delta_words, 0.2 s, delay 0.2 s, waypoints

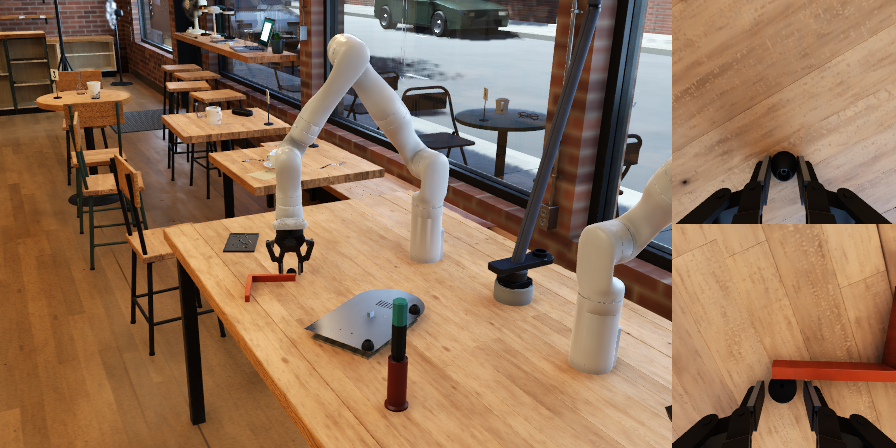R -126 783 1760, 0 100 0, -100 0 -9, 42. L 646 789 949, 0 100 0, 6 0 100, 27. Camera 1576, 0 35 94, 100 0 0

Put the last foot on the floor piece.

R down 1 tipaway 0 close 40 L right 0 cw 1 close 27
